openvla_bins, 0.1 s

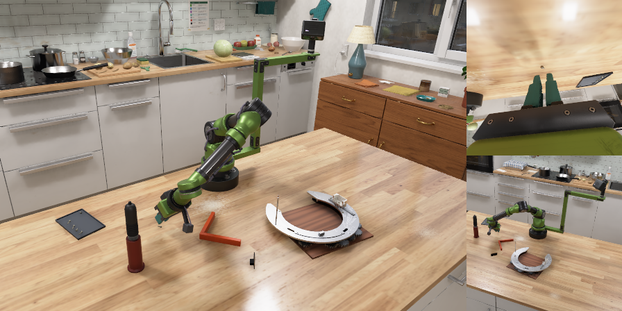R -228 199 1224, -49 49 72, -70 28 -66, 12. Camera 747, 3 -91 -42

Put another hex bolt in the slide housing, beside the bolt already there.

128 128 128 134 114 128 33
